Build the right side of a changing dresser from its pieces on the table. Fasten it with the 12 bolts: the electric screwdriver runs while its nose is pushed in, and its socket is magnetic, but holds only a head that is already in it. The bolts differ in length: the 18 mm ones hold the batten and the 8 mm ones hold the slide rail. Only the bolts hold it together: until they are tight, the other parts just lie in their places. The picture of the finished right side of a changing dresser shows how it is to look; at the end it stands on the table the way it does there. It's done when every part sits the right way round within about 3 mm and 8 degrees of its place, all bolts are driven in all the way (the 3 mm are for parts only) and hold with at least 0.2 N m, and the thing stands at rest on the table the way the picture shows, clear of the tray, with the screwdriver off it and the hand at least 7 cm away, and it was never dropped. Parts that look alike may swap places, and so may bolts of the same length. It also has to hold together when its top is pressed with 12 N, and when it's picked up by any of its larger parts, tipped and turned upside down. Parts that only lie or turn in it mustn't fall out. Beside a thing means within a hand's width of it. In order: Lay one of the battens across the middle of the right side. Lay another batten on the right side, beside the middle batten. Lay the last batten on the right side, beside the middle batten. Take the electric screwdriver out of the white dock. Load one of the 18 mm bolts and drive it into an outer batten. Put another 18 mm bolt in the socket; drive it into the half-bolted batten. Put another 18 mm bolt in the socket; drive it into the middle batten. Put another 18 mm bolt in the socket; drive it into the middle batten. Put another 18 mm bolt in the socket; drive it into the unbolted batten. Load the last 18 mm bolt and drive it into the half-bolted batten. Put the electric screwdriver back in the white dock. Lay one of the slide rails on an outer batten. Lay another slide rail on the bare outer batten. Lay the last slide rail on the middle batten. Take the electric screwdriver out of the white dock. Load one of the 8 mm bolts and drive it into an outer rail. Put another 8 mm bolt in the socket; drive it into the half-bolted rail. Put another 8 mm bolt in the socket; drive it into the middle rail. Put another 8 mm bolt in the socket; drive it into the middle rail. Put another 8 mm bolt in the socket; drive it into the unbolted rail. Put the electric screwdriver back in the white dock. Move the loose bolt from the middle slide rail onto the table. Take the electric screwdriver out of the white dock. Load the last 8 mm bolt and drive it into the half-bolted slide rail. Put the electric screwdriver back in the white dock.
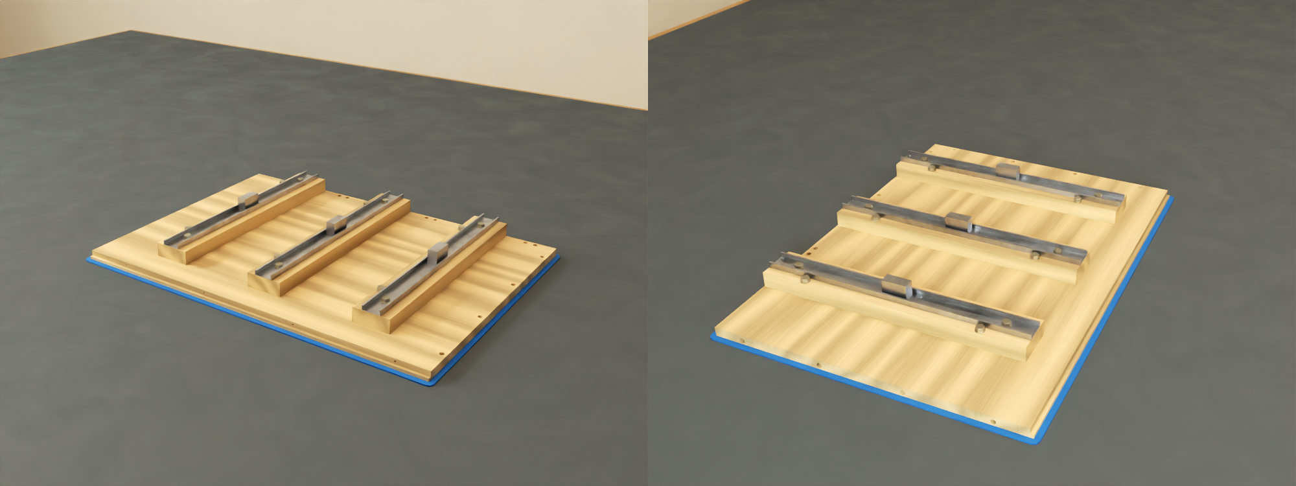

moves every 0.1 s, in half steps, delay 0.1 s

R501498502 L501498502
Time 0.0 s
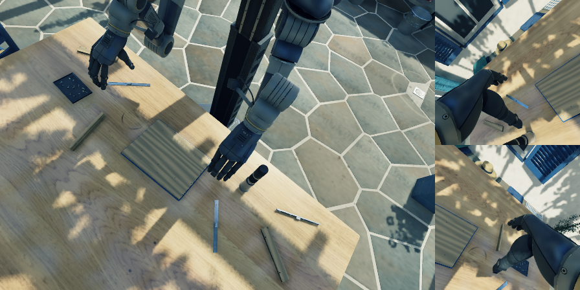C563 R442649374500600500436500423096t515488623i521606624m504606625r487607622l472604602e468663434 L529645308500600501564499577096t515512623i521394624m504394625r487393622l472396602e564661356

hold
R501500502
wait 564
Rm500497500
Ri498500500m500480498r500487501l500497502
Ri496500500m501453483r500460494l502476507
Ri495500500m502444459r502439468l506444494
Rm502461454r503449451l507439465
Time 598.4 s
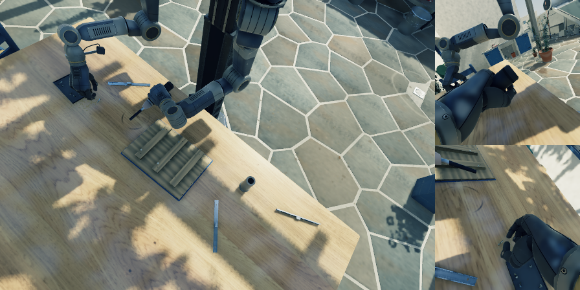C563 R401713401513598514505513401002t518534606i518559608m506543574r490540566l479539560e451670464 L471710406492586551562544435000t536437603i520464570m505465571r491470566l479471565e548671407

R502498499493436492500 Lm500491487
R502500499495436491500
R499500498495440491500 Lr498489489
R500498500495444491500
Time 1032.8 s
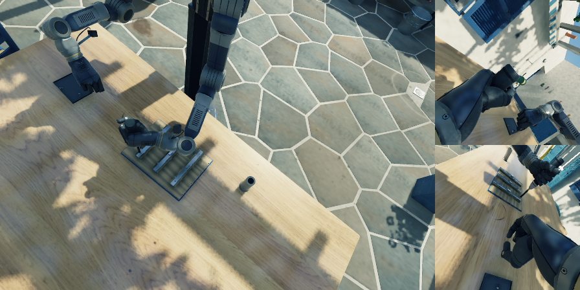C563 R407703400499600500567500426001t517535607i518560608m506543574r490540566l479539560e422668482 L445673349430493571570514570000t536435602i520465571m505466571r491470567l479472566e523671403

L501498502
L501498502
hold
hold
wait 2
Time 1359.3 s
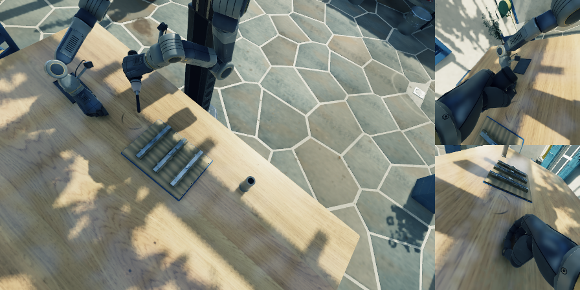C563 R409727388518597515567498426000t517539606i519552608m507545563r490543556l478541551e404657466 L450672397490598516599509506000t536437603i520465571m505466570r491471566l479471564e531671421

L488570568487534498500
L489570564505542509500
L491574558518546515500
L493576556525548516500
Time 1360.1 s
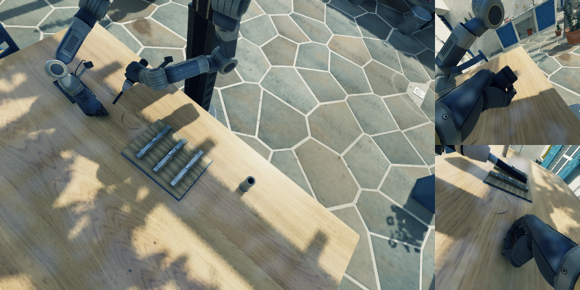C563 R409727388518597515567499426000t517539606i520552608m507545563r490543556l478541551e404657466 L445706424491593536579529446000t536437603i520464571m505466570r491470566l479471564e535670429

L491572529520532514500
L492564518514520510500m501491488
L491552505506508506500
L494538496501502504500
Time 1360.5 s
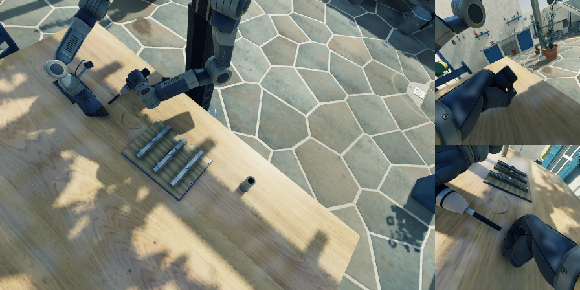C563 R409727388518597515567499426000t517539606i520552608m507545563r490543556l478541551e404657466 L443723431494586550563542435000t536437603i520464571m506466570r491470566l479471564e529671415

L495526493l499488483
L496516495m500490489
L497508497
L500506500
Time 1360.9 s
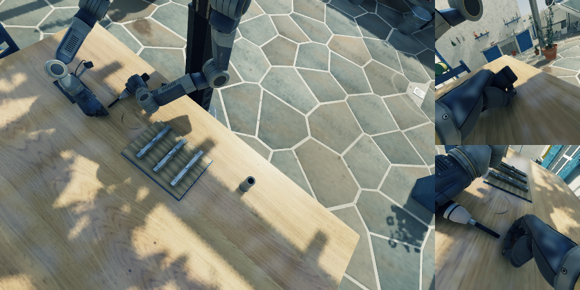C563 R409727388518597515567499426000t517539606i520552608m507545563r490543556l478541551e404657466 L442728430492586550562543435000t536437603i520464571m506466570r491470566l479471564e527671410

hold
hold
L502500499503500497500m499490489
hold
Lt498497499
Li502492485
Lt497497498
hold
Lt497496498
Lt499498499
Lt499499500
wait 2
Lm500491488
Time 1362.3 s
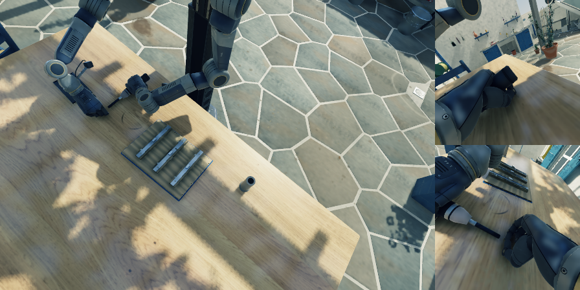C563 R409727388518597515567499426000t517539606i520552608m507545563r490543556l478541551e404657466 L442729430492587549562543434000t536436602i520464571m505466570r491470566l479471564e527671410

Lt498498499
L499498498t498497499
L497496497i501492485
L494496496t498498499
L494494496t499498499
L494496496
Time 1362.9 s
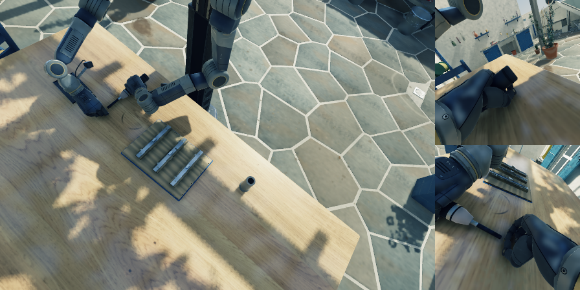C563 R409727388518597515567499426000t517539606i520552608m507545563r490543556l478541551e404657466 L441728429492587549562543435000t535436603i520464571m505466570r491470566l479471564e526671409

L494498496
Rt501504498 L496498495
L496498495
L496498495
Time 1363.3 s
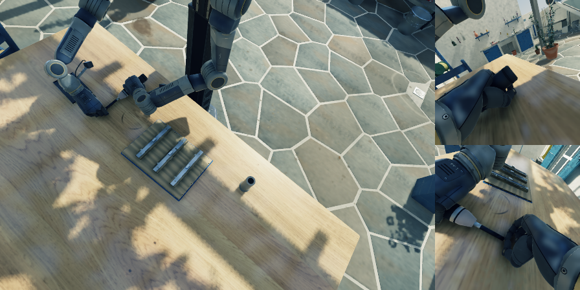C563 R409727388518597515567499426000t517539606i520552608m507545563r490543556l478541551e404657466 L439728428492587550563543435000t536436603i520464571m505466570r491470566l479471564e525671407

L495498493m500490489e493496479
L495498491l500488484
L495498491
L495498493
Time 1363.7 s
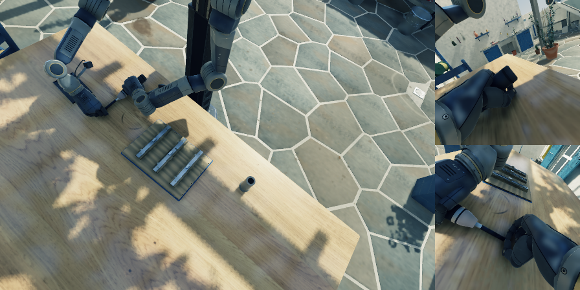C563 R409727387518597515567499426000t517539605i520552608m507545563r490543556l478541551e404656466 L439728427492587550562543435000t536436603i520464571m506466570r491470566l479471564e524670405

L495496493
hold
L497494492l499488483
R505500502
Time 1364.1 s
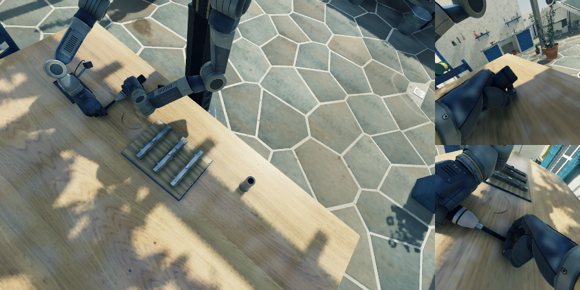C563 R409727387518597515567499426000t517539605i520552608m507545563r490543556l478541551e404656465 L438728427492587549562543435000t536436603i520464571m506466570r491470566l479471564e524670405

Rt501505498
hold
R506498504 L501494496
L501494497
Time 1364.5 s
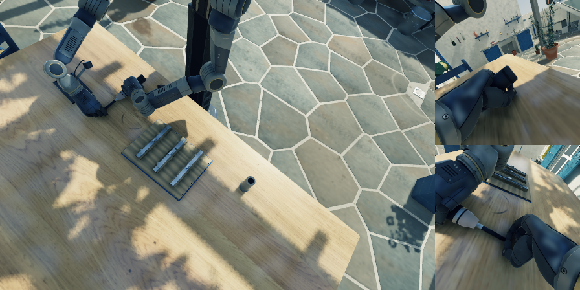C563 R408727387518597515567499426000t517539605i520552608m507545563r490543556l478541551e403656465 L438728426493586550562543435000t536436603i520464571m506466570r491470566l479471564e524670404

L502496499
L503496501
L505496502
hold
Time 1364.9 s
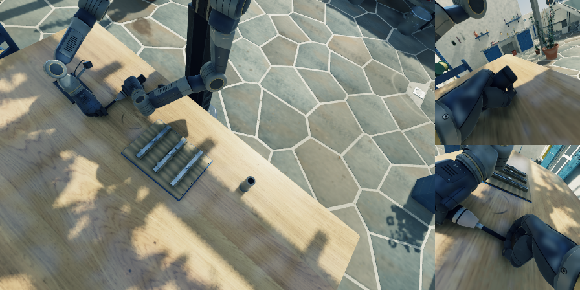C563 R409727387518597515567499426000t517539606i520552608m507545563r490543556l478541551e404656466 L438728427493586550563543435000t536436603i520464571m506466570r491470566l479471564e524671405

Rt501503498i501496497 L503496501i502492485
Rt500501499i500499499
Rt500499500i500501500 Lm500491488
Rt500498500i500503500
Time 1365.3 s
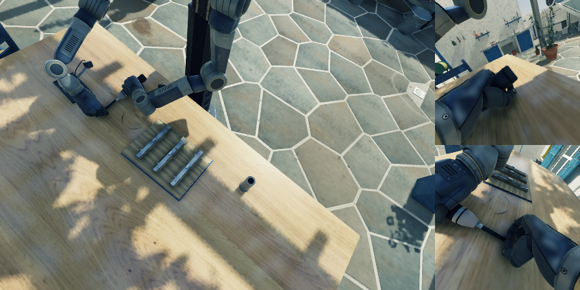C563 R409727388518597515567499426000t518539605i520552607m507545563r490543556l478541551e404656466 L439727427493586550563543435000t536436603i520464571m506466570r491470566l479471564e524671405

Rt500496500i500504500
Ri500504500
Rt500498500i499505500m500499502r500499502l500499502 Ll498489483
Rm500499506r500498504l500499503
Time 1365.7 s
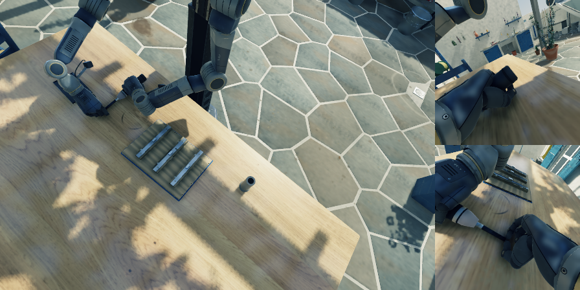C563 R409727388518597515567499426000t518535605i520556607m507545563r490543556l478541551e404656466 L439727427493586550563543435000t536436603i520464571m506466570r491470566l479471564e524671405

Rt500500501m500498507r500496505 L503498501499500503500i501492485
Ri499501501m500499507r500499506l501499505
Rm499500506r500500504
R503496501i499500500r500501503l500500503 L506494506l500488483
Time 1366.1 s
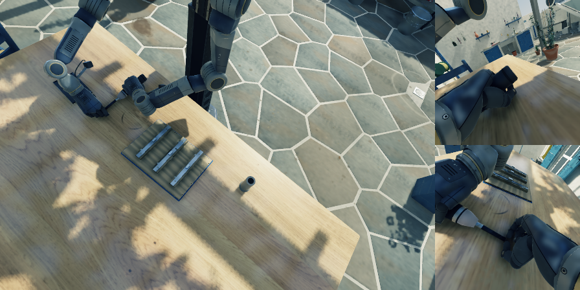C563 R409727388518597515567499426001t518535606i519559608m507543571r490540562l478540556e404656466 L439728427492586550562544435000t536436603i520464571m506466570r491470566l478471564e524671406

R503490501r500500502l500500502 L512490510
R501476502 L516482515
R501464504r500500502 L517472517
R503458503l500500501 L518466519
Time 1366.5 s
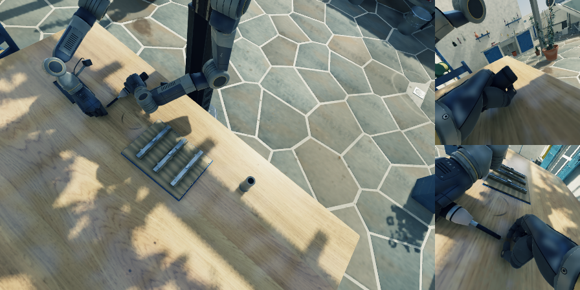C563 R409724388518597515567499426001t518535606i518560608m506544574r490541565l478540559e403657467 L441725430492586551562544435000t536436603i520464571m506466570r491470566l479471564e527671410

R503460501r500500501 L516468514
R503476501 L509480507
hold
hold
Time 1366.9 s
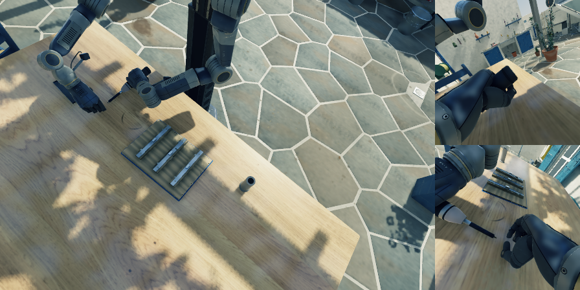C563 R409717388518597515567499426001t518535606i518560608m506544574r490541566l478540559e403656469 L444720432492586550563544435000t536436603i520464571m506466570r491470566l479471564e530671416

hold
hold
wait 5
Ll499489482
hold
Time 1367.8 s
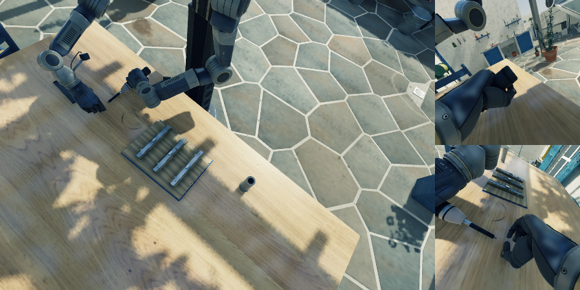C563 R409717388518597515567499426001t518535606i518560608m506544574r490541566l478540559e403656469 L444720432492586551562544435000t536436603i520464571m506466570r491470566l479471564e530671416

Lm500490489
hold
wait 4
Lr499487492
hold
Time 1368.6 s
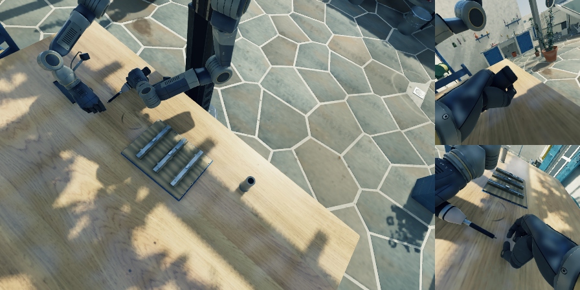C563 R409717388518597515567498426001t518535606i518560608m506544574r490541566l478540559e403656469 L444720432492586551562544435000t536436603i520464571m505466570r491470566l478471564e530671416

hold
hold
hold
hold
hold
hold
Lm499491489
hold
hold
Ll500488483
hold
hold
hold
Lr498487492
hold
Lm500491489
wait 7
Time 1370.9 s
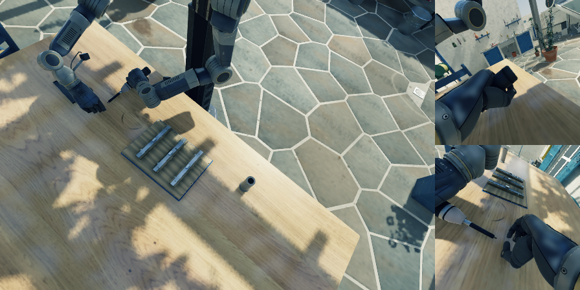C563 R409717388518597515567498426001t518535606i518560608m506544574r490541566l478540559e403656469 L444720432492586551562544435000t536436603i520464571m505466570r491470566l479471564e530671416

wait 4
Ll499489483
hold
Li502492485m501491488
hold
hold
hold
L502496499
R500492506499500503500e493498509 L503488497500498500500m500490489
R500486513496500506500 L506476494502498499500
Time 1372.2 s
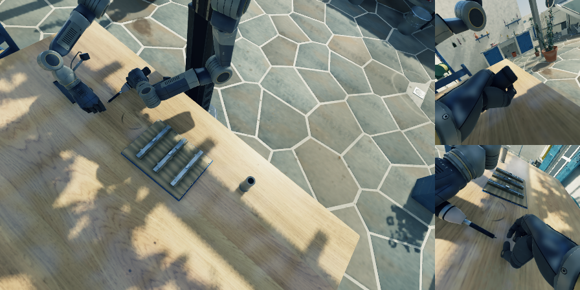C563 R409717388518597515567499426001t518535606i518560608m506544574r490541566l478540559e403656469 L444720432492586551563544435000t536437603i520464571m506466570r491470566l479471564e530671416

R498470524491500512500 L512456487508494499500i501492485
R497456537488500515500 L518438479516488498500
R495450546487502517500 L523426468524482496500m499491489
R497450544485500518500 L528418460530478494500
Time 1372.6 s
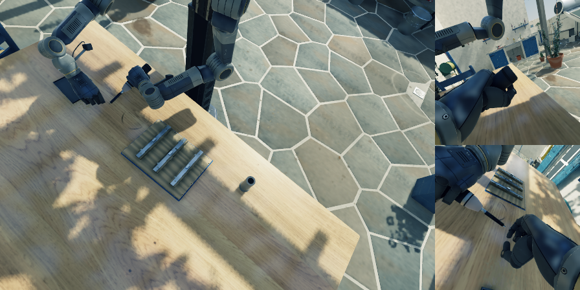C563 R407710394509599507567499426001t518535606i518560608m506544574r490541566l478540559e404659478 L446709428490580558568549445000t536436603i520464571m506466570r491470566l479471564e531671420

R500462534488500515500 L532416452531478493500
R500478523495500508500 L533420450533478492500
R500490511 L535424449533476492500
L539426448533476492500
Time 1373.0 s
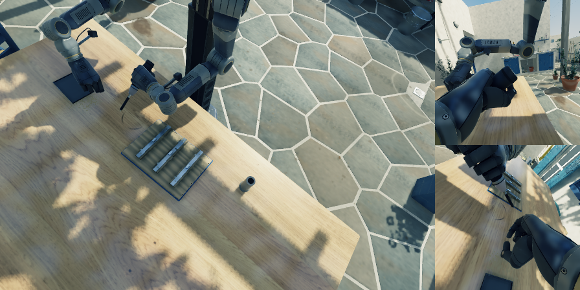C563 R407703400500600500567500426001t518535606i518560608m506544574r490541566l478540559e412663488 L453691418481564574578555472000t536436603i520464571m505466570r491470566l478471564e531670427

L540430445534478494500
L541432443534478494500
L545436441533478492500
L546438439533476492500
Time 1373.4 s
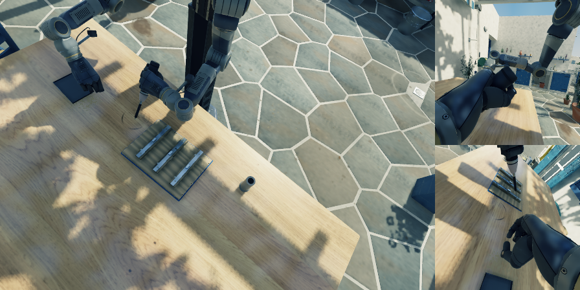C563 R406703400500600500567500426001t518535606i518560608m506544574r490541566l478540559e411663488 L461675406469545584584554502000t536436603i520464571m505466570r491470566l478471564e529670431

L547442436534476494500
L547448436534476494500
L550456433535474492500l500488483
L553464428537474491500
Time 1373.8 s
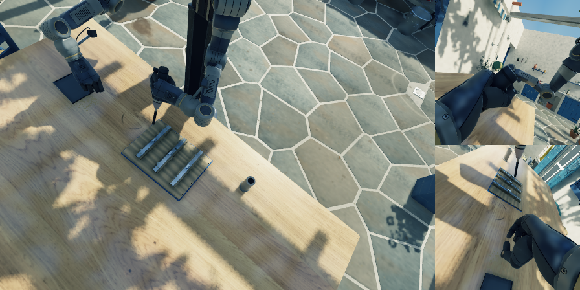C563 R407703400500600500567500426001t518535606i518560608m506544574r490541566l478540559e411663488 L471662392455524586583545532000t536436603i520464571m505466570r491470566l478471564e526670431

L553478428540472492500
L553496428540472492500m500490489
L547516436536474493500
L539532450530478494500
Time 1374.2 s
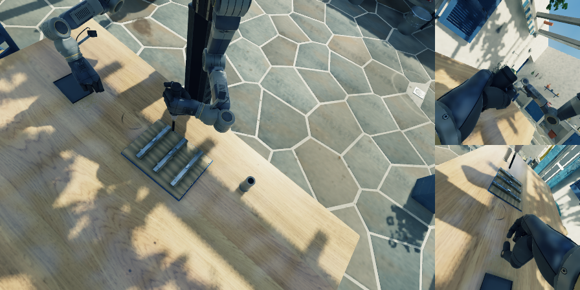C563 R407703400500600500567500426001t518535606i518560608m506544574r490541566l478540559e411663488 L482659375438502578576526560000t536436603i520464571m505466570r491470566l479471564e524670427

L526534467521484494500
L513526483509492497500
L506514494503498497500
hold
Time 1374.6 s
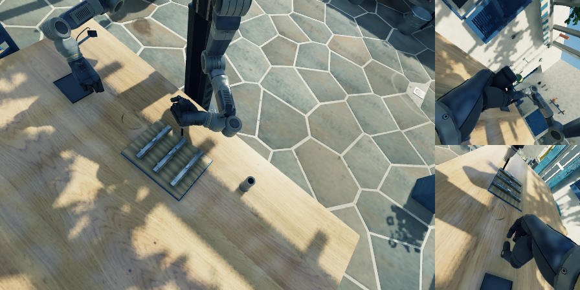C563 R407703400500600500567500426001t518535606i518560608m506544574r490541566l478540559e411663488 L486665368430492571570514570000t536436603i520464571m505466570r491470566l479471564e523671425

L501498502
Ll499489483
hold
B500503500
B500515500
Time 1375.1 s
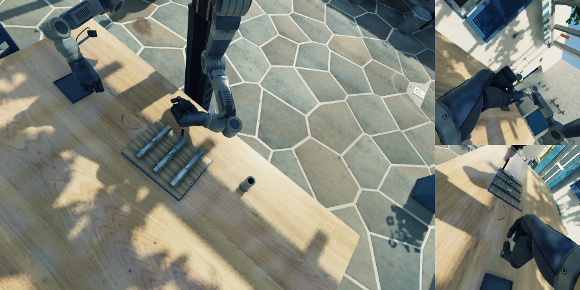C563 R407703400500600500567500426001t518535606i518560608m506544574r490541566l478540559e411663488 L487666368430492571570513570000t536436603i520464571m505466570r491470566l479471564e524671425

R503498501499500503500 B501530501
Lm501491488 B501542501
B501546501
B501543501
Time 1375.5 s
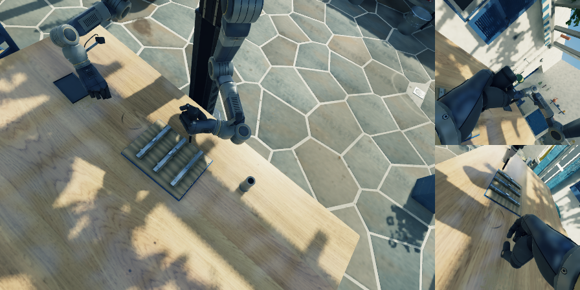C563 R417703391499600500567500426001t518535606i518560608m506544574r490541566l478540559e420663480 L497666359430492571570513570000t536436603i520464571m506466570r491470566l479471564e532671417

B501531501
R493500509499500498500 B500515500
Lm500490489
hold
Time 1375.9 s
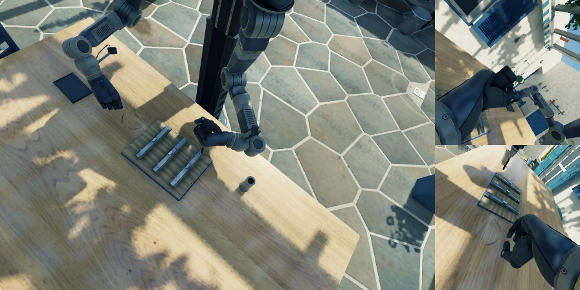C563 R427703382499600500568501426001t518535606i518560608m506544574r490541566l478540559e431663471 L507666351430492571570514570000t536436603i520464571m506466570r491470566l479471564e543671408

hold
hold
Lm499491489
hold
